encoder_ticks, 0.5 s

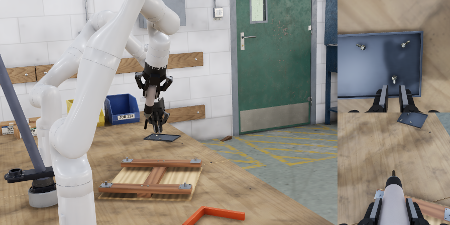R joints 8 27 -43 92 -11 43 35, 411 107 300, 0 58 -82, 95 -25 -18, 32. L joints -30 51 -7 78 7 49 158, 578 591 42, 3 2 -100, -68 73 -1, 15. Camera -75 -1509 584, 31 93 -21, 94 -33 -5
2135,2351,1563,3095,1928,2538,2448,32,1703,2632,1972,2940,2133,2604,3850,15

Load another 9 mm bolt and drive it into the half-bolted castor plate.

2132,2351,1561,3096,1926,2537,2450,0,1704,2632,1972,2941,2133,2603,3850,15
